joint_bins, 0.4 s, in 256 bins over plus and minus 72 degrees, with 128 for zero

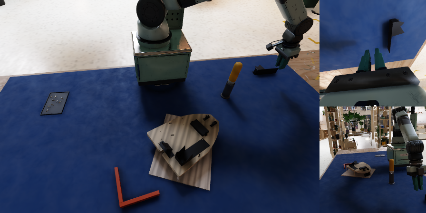R joints -69 62 18 71 -18 36 -3, 114 617 120, -3 25 -97, -100 -3 2, 16. Camera 740 -129 633, -65 12 -75, 16 99 2

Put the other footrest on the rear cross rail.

113 137 122 121 128 123 143 43
